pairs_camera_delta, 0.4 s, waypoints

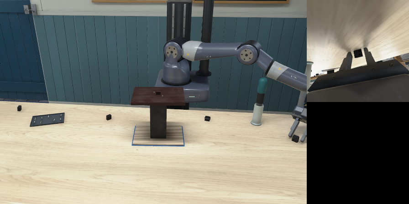R 586 141 1162, -53 84 -11, 66 32 -68, 38. Base. Camera 649, -1 -90 -43

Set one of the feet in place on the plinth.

position x=-1 y=-2 z=-2 rotation rx=+0.6 ry=+0.4 rz=-0.9 | base forward=+0 left=+0 turn_left=+0.0
